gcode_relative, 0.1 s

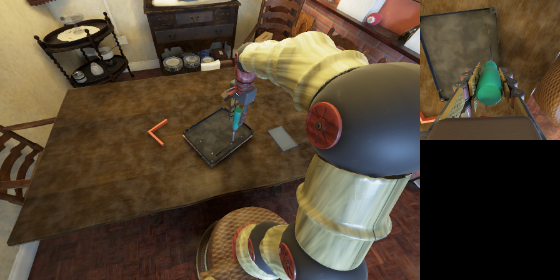R 510 -54 982, 1 -1 -100, -92 -40 -1, 33. Base. Camera 46 175 1536, 56 -13 -82, -22 -97 0

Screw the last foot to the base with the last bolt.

G91 G1 X0.0 Y0.6 Z0.8 A0.0 B0.0 C0.0 S0.0
